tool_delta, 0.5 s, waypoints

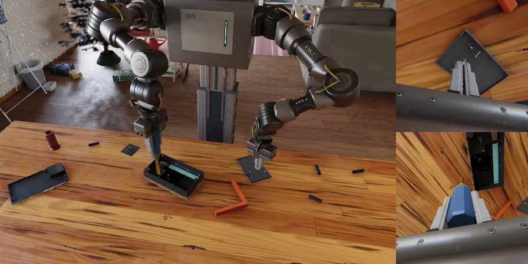R -156 615 714, -1 100 1, 52 0 85, 34. L 240 840 830, 0 100 0, -76 0 65, 2. Base. Camera 892, -1 62 78, 100 2 0

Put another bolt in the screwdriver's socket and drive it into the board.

R501500499500500500466 L613575441470553527498 B500500500
